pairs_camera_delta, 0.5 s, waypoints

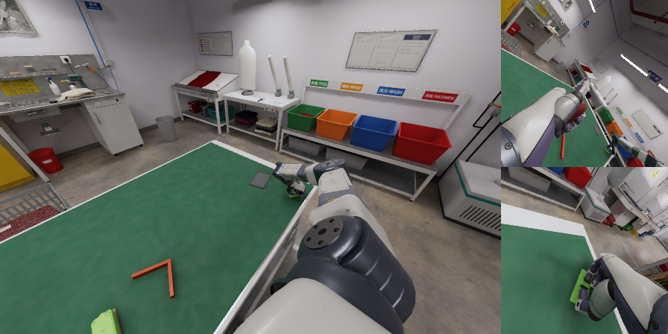R 253 162 961, 0 81 59, 99 -10 13, 6, tips 17 32 107, 18 62 108, 7 44 74, -10 40 66, -21 39 59. L -450 271 177, 75 -39 54, 67 44 -60, 0, tips 65 -96 78, 21 -37 80, 5 -31 70, -11 -29 67, -29 -44 75. Base. Head -51 36. Camera 693, 0 -81 -59

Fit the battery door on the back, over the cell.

R: position x=+0 y=+0 z=+0 grip=-6 thumb thumb_x=+1 thumb_y=+4 thumb_z=-2 index index_x=+1 index_y=-4 index_z=-2 middle middle_x=+0 middle_y=+0 middle_z=-6 ring ring_x=+0 ring_y=+0 ring_z=-6 little little_x=+1 little_y=+1 little_z=-4 | L: position x=+1 y=+0 z=+0 rotation rx=-0.2 ry=-0.2 rz=+0.2 thumb thumb_x=-1 thumb_y=+0 thumb_z=+2 index index_x=+0 index_y=+0 index_z=-6 middle middle_x=+0 middle_y=-2 middle_z=-5 ring ring_x=+0 ring_y=-2 ring_z=-3 little little_x=+0 little_y=-1 little_z=+0 | base forward=+1 left=-1 turn_left=+0.0 | head pan=+0.2 tilt=+0.1
